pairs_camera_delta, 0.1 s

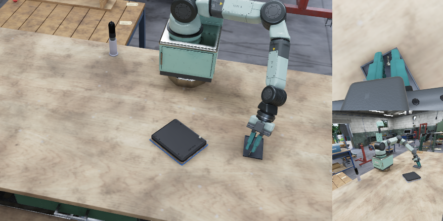R 338 148 1604, -35 91 21, -85 -40 33, 14. Camera 1249, 3 -72 -69

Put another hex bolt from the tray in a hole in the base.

position x=+1 y=+6 z=+5 rotation rx=-6.1 ry=+0.6 rz=+3.5
